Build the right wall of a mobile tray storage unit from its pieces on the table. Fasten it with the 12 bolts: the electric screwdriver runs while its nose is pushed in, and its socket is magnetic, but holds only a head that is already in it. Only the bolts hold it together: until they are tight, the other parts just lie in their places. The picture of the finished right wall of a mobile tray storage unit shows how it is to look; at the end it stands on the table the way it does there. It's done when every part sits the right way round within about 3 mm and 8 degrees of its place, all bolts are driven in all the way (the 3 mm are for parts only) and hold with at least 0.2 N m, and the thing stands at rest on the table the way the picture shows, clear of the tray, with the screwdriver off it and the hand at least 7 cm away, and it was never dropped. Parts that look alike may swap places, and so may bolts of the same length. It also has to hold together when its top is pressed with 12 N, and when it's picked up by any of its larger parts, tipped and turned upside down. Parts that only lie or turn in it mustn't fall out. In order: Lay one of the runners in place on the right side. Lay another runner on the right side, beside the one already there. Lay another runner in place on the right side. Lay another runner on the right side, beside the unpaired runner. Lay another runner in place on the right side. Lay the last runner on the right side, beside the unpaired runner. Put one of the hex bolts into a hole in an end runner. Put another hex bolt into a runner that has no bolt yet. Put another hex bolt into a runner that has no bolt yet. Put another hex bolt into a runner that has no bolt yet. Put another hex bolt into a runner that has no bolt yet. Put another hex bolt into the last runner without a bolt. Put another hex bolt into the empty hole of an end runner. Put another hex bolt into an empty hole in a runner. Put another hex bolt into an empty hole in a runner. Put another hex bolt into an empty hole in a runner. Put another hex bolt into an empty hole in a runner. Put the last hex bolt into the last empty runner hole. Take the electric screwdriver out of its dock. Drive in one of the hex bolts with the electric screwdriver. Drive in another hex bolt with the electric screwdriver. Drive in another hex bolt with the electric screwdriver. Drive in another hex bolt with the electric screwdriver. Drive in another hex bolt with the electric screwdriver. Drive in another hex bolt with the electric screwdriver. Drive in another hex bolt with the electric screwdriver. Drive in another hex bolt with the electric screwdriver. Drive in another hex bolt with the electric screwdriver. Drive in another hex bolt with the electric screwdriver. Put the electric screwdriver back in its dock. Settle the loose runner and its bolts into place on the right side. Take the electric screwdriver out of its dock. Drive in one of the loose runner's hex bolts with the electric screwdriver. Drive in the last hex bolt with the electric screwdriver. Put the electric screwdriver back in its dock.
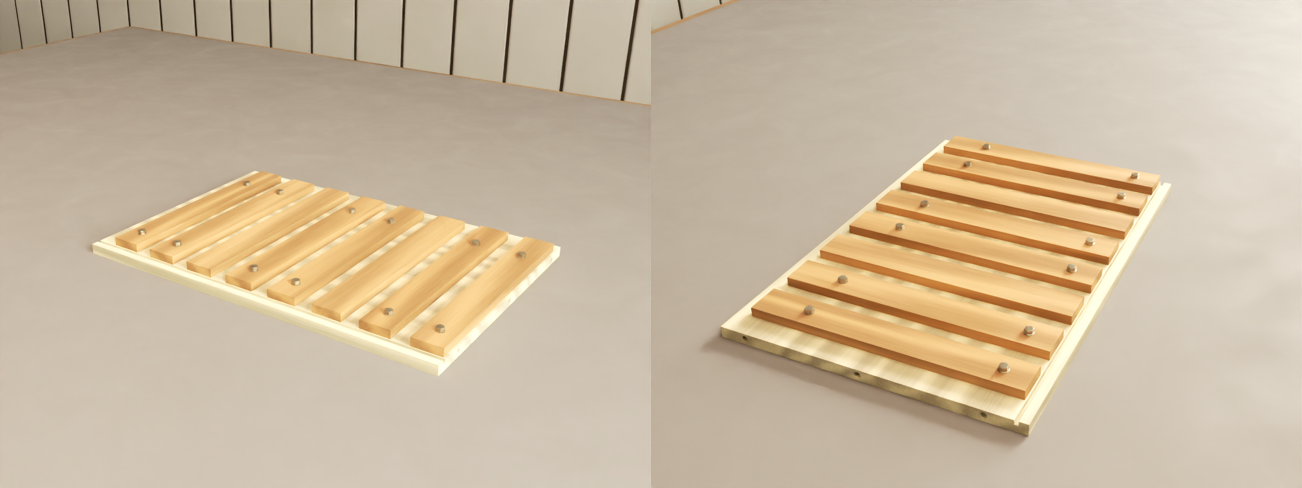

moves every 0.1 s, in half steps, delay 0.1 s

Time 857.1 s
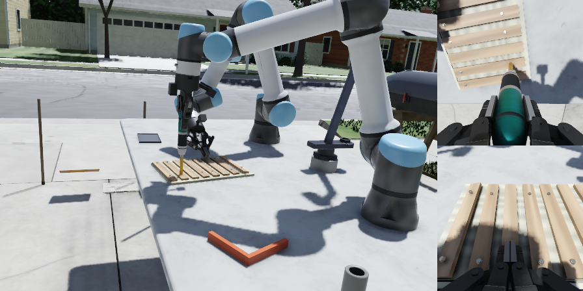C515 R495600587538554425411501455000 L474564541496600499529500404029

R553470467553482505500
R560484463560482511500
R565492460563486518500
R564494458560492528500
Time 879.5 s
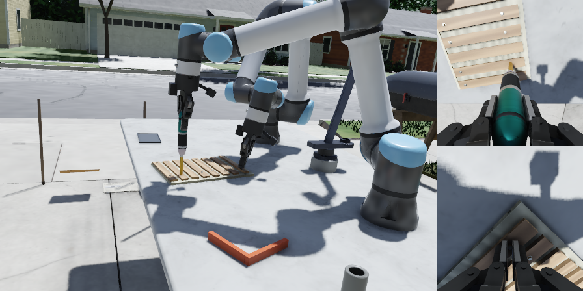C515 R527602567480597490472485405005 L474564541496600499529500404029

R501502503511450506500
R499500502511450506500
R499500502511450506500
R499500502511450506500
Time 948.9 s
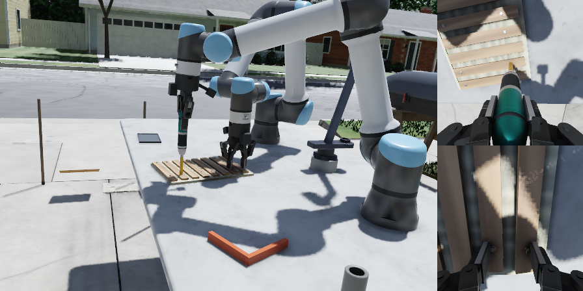C515 R522603565501600502589498545046 L474564541496600500529501404029

hold
hold
hold
hold
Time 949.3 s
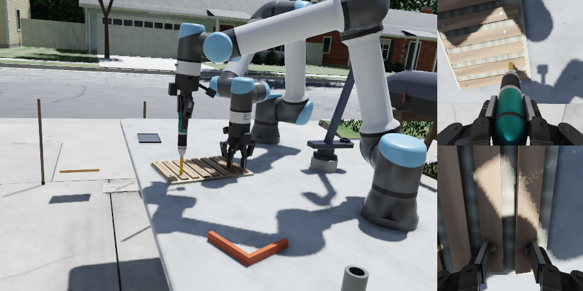C515 R522603565501600502589498545046 L474564541496600500529501404029

hold
hold
hold
hold
hold
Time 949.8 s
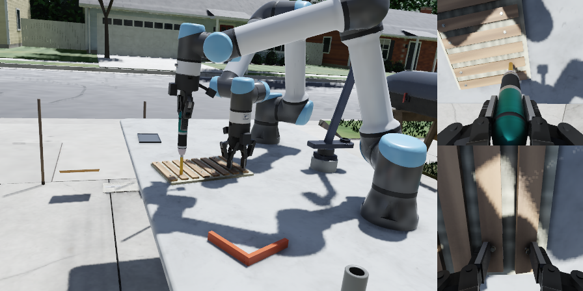C515 R522603565501600502589498545046 L474564541496600500529501404029

hold
hold
hold
hold
hold
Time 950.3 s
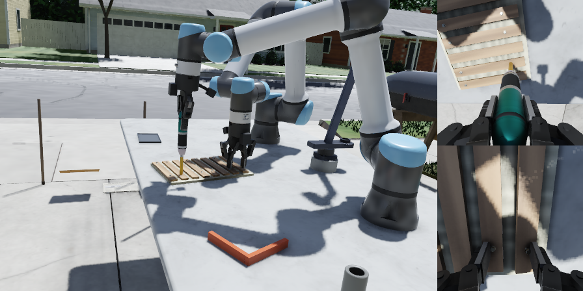C515 R522603565501600502589498545046 L474564541496600500529501404029

hold
hold
hold
hold
hold
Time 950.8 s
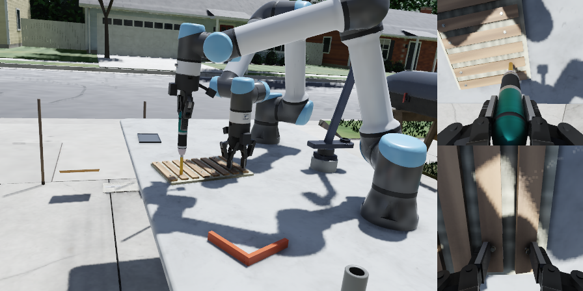C515 R522603565501600502589498545046 L474564541496600500529501404029

hold
hold
hold
hold
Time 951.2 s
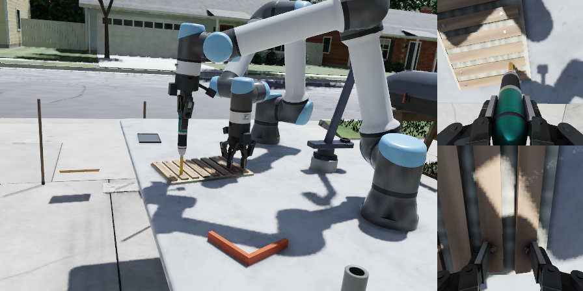C515 R522603565501600502589498545046 L474564541496600500529501404029

hold
hold
hold
hold
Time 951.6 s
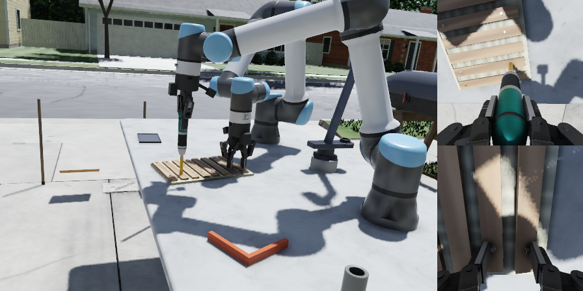C515 R522603565501600502589498545046 L474564541496600500529501404029

hold
hold
hold
hold
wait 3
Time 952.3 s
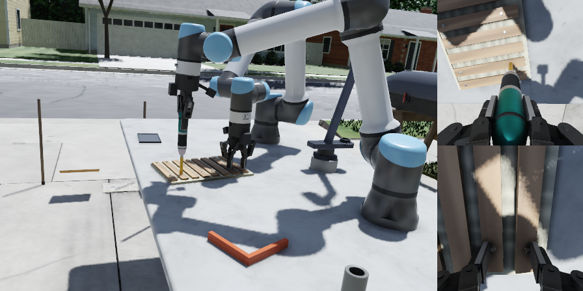C515 R522603565501600502589498545046 L474564541496600500529501404029

hold
hold
hold
hold
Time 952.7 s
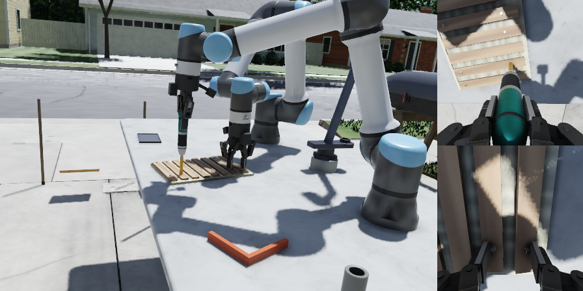C515 R522603565501600502589498545046 L474564541496600500529501404029

hold
hold
hold
hold
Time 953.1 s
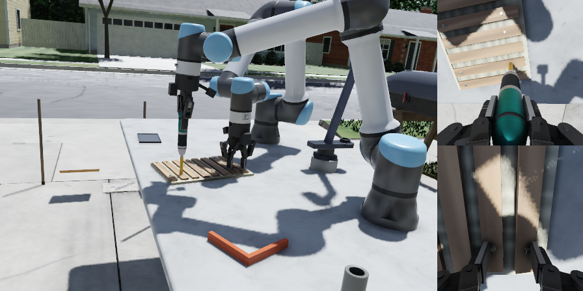C515 R522603565501600502589498545046 L474564541496600500529501404029

hold
hold
hold
hold
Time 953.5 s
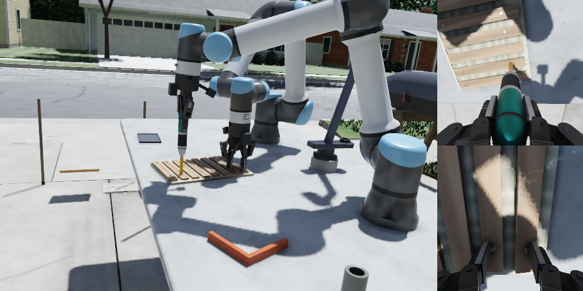C515 R522603565502600502589498545046 L474564541496600500529501404029

hold
hold
hold
hold
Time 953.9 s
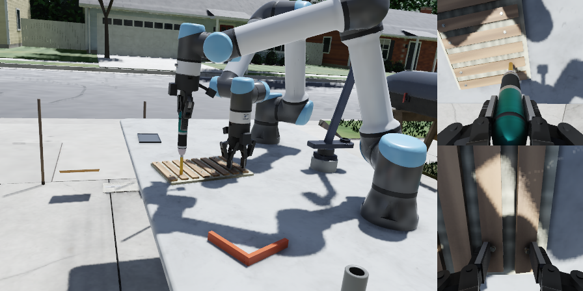C515 R522603565502600502589498545046 L474564541496600500529501404029

hold
hold
hold
hold
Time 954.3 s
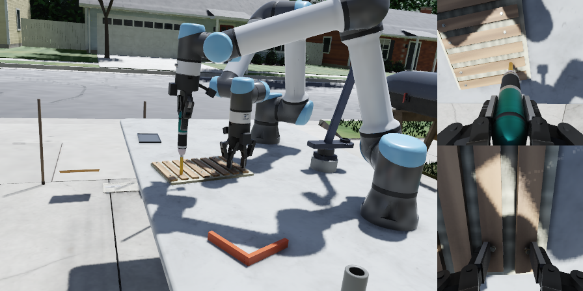C515 R522603565502600502589498545046 L474564541496600500529501404029

hold
hold
hold
hold
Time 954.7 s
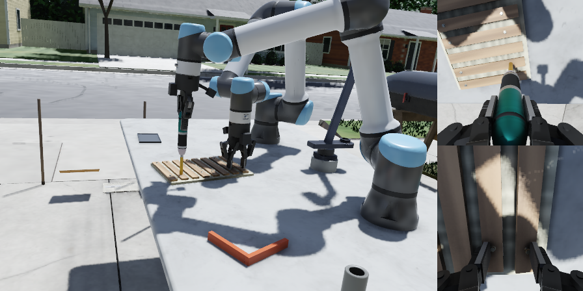C515 R522603565502600502589498545046 L474564541496600500529501404029

hold
hold
hold
hold
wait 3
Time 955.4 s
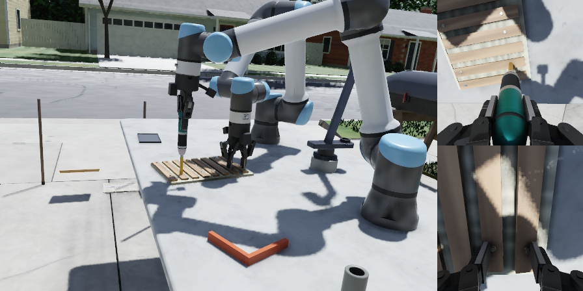C515 R522603565502600502589498545046 L474564541496600500529501404029

hold
hold
hold
hold
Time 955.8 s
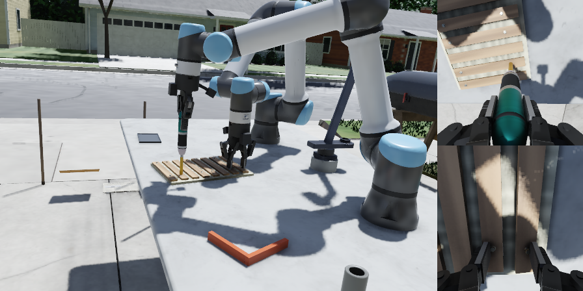C515 R522603565502600502589498545046 L474564541496600500529501404029

hold
hold
hold
hold
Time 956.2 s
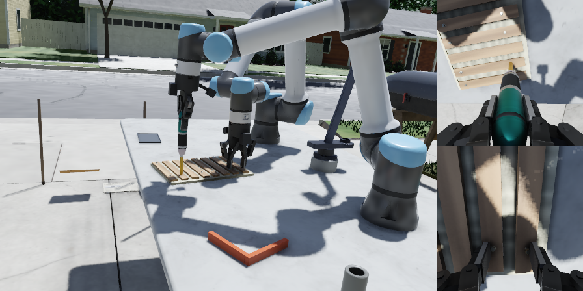C515 R522603565502600502589498545046 L474564541496600500529501404029

hold
hold
hold
hold
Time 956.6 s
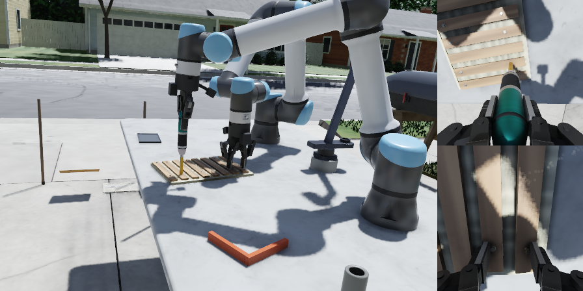C515 R522603565502600502589498545046 L474564541496600500529501404029

hold
hold
hold
hold
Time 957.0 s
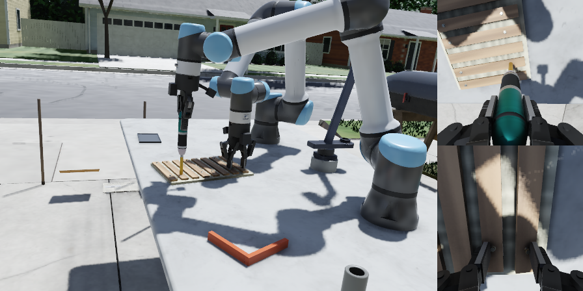C515 R522603565502600502589498545046 L474564541496600500529501404029

hold
hold
hold
hold
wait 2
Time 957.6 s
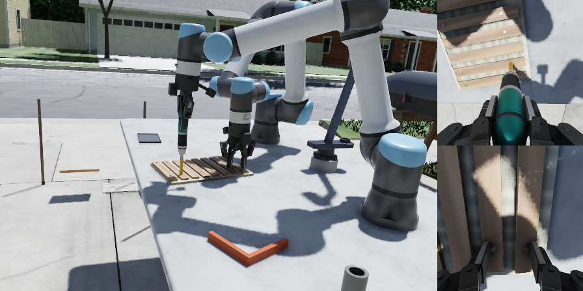C515 R522603565502600502589498545046 L474564541496600500529501404029

hold
hold
hold
hold
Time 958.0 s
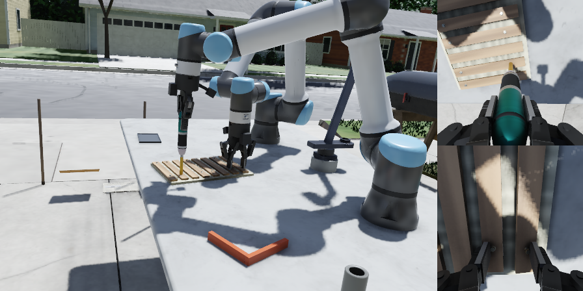C515 R522603565502600502589498545046 L474564541496600500529501404029

hold
hold
hold
hold
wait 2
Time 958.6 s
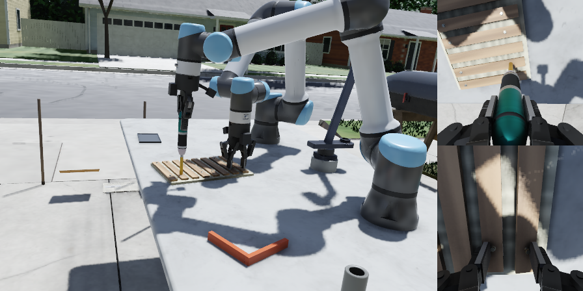C515 R522603565502600502589498545046 L474564541496600500529501404029

hold
hold
hold
hold
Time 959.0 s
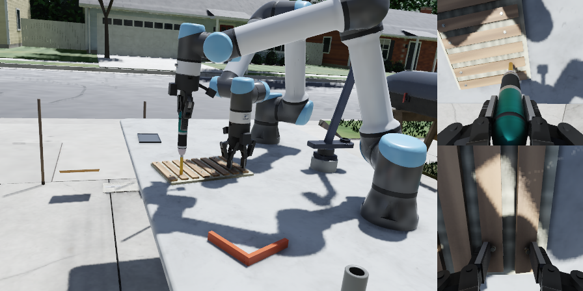C515 R522603565502600502589498545046 L474564541496600500529501404029

hold
hold
hold
hold
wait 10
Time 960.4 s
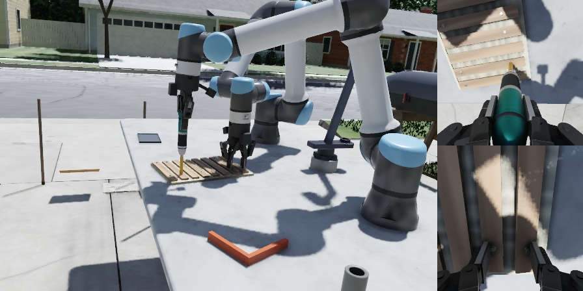C515 R522603565502600502589498545046 L474564541496600500529501404029

hold
hold
hold
hold
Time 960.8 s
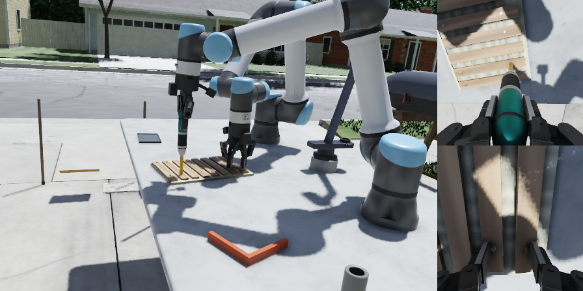C515 R522603565502600502589498545046 L474564541496600500529501404029

hold
hold
hold
hold
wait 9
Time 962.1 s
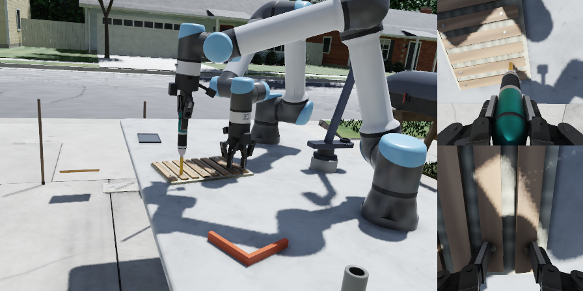C515 R522603565502600502589498545046 L474564541496600500529501404029

R500502500
hold
hold
hold
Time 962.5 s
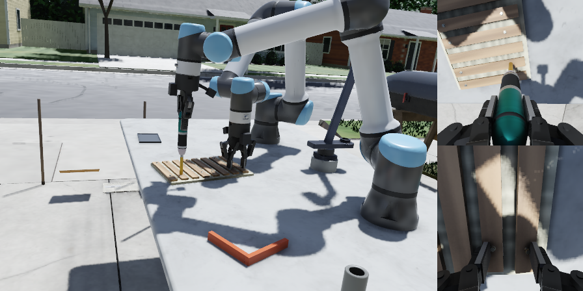C515 R522603565501600502589498545046 L474564541496600500529501404029

hold
hold
R500502500501500498514
hold
hold
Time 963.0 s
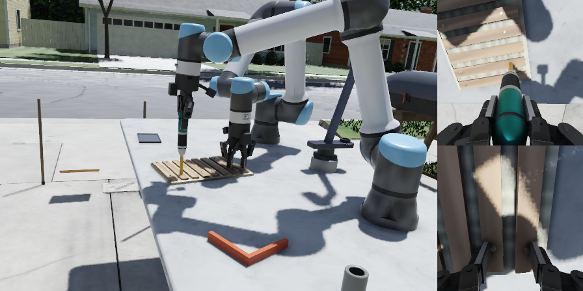C515 R522603565502600502589498545053 L474564541496600499529501404029

hold
hold
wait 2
R500498500
R500494500
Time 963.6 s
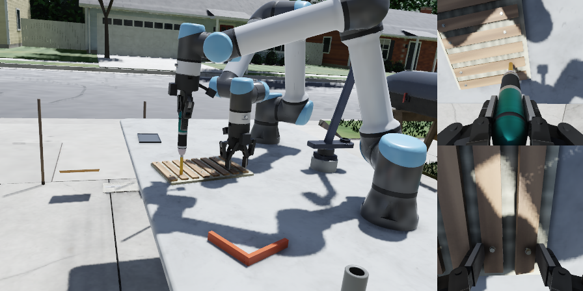C515 R522604565502600502589497545060 L474564541496600500529501404029

R500490500
R500490500
R500490500
R500490500
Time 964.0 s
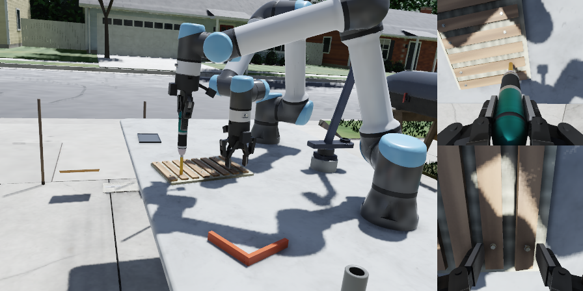C515 R522602565502600502589497545060 L474564541496600499529501404029

R500490500
R500492500
hold
hold
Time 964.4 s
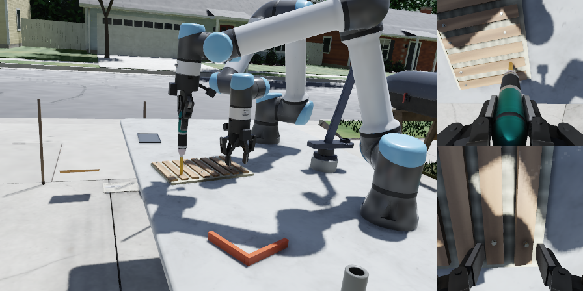C515 R522600565502600502589497545060 L474564541496600500529501404029

R500500500
hold
hold
hold
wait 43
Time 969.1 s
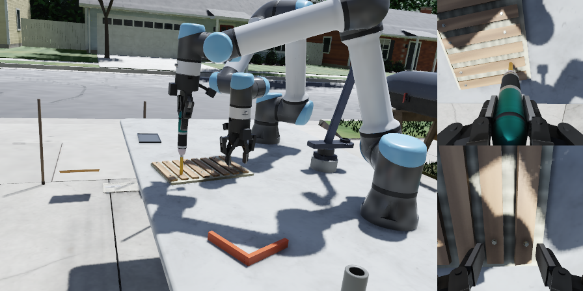C515 R522600565502600502589497545060 L474564541496600499529501404029

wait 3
R500500500500500500460
R500486500500504500460
R499468502501508498460
R497468503501524492475
R494484506500546481500
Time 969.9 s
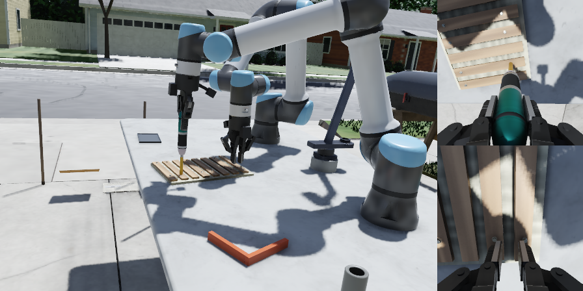C515 R522596565503600502590497543020 L474564541496600499529501404029

R491496508502562475500
R491496510502566473500
R491498510504566474500
R491498510507566473500
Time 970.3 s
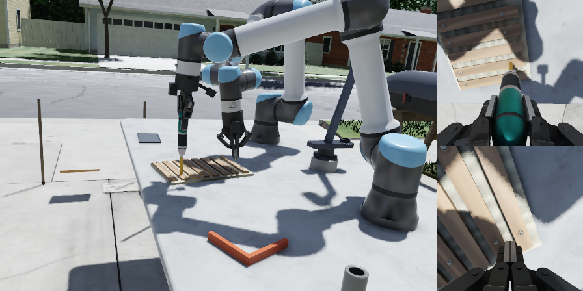C515 R520594566519598498598481502000 L474564541496600499529501404029

R491500510507566471500
R491498508507566471500
R491500508510566470500
R491500508512564470500
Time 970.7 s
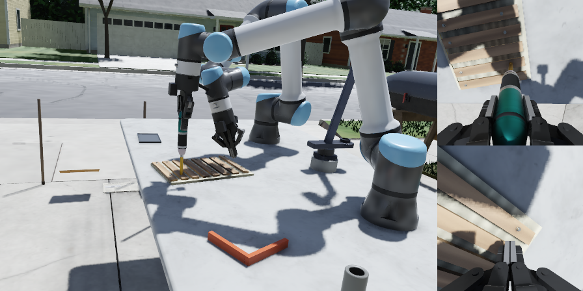C515 R518594568535593489581464454000 L474564541496600500529501404029

R491500508512562468500
R491500510513562466500
R491500510514562464500
R491500508514560464500
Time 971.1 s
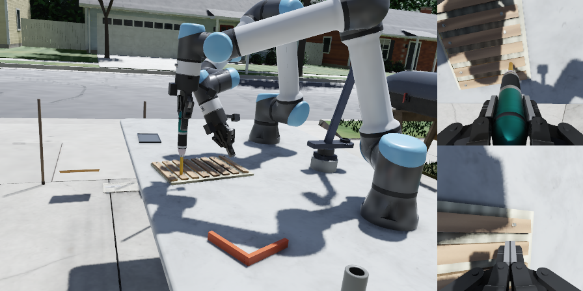C515 R517594570548585478540456420000 L474564541496600500529501404029

R489502507514560463500
R491502510515558461500
R489502509515558459500
R489502507515556459500
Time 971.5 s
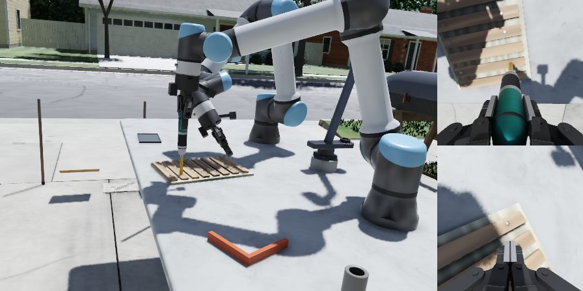C515 R515594572556573462488462408000 L474564541496600500529501404029

R489502507515554459500
R491502508515550459500
R491504508512542462500
R492504506509536467500
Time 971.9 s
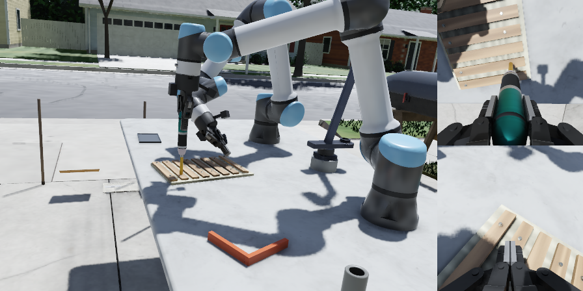C515 R513594574559561447443484419000 L474564541496600500529501404029

R494512504507526477500
R497522503504516487500
R499524502502508492500
R500520500
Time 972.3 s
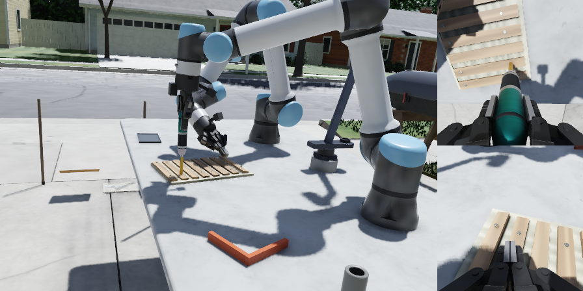C515 R511597575557554438426500432000 L474564541496600500529501404029

R500514500
R500510500
R500506500
R500504500
